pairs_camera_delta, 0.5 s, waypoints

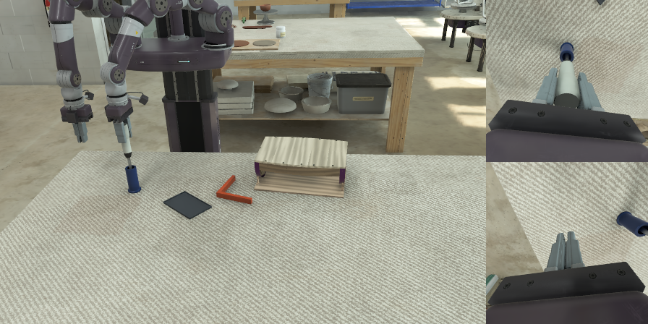R -582 -86 1638, 4 88 46, 99 2 -13, 6. L -406 -87 1552, 5 88 47, -20 47 -86, 35. Base. Camera 841, -4 -88 -46

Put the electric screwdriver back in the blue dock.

R: position x=+0 y=+0 z=+0 rotation rx=+0.0 ry=+0.3 rz=+0.0 grip=+2 | L: position x=+2 y=+32 z=+17 rotation rx=-0.2 ry=-0.1 rz=+0.2 grip=-10 | base forward=-1 left=+0 turn_left=-0.1
